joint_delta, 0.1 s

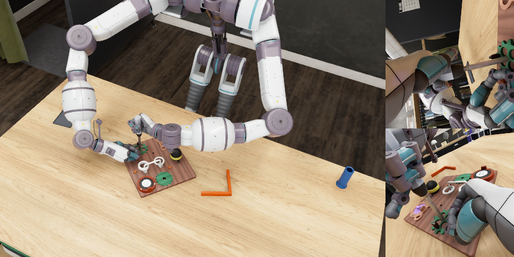R joints 89 38 -111 69 -22 65 127, 590 -116 778, -75 32 -58, 39 92 0, 0, tips 25 51 132, 28 65 135, 9 54 84. L joints 64 32 -68 98 -58 42 33, 605 -163 909, 46 -82 -35, 85 52 -11, 0, tips 84 -118 98, 31 -42 82, 7 -44 70. Torso joints 504. Base. Camera 1550 543 2149, -64 -26 -72, -43 90 5

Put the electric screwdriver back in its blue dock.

R499499500498500501499500t499500500i500499499m500500500 L495499503497503502490500t500500500i500497496m500495499 B500500500
